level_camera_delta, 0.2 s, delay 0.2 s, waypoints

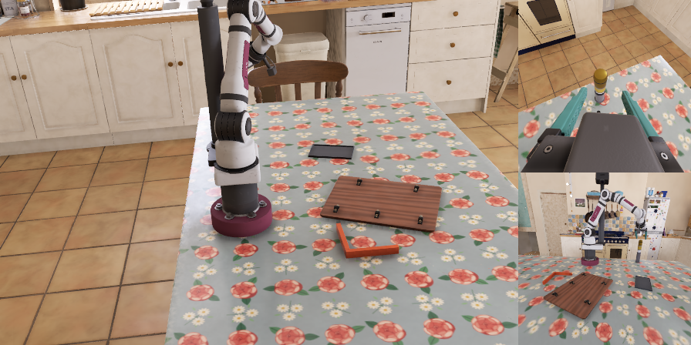R -139 563 1762, -62 72 32, 46 0 89, 66. Camera 819, -3 46 89, 100 7 0

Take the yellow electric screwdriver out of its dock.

R436489519505462511500
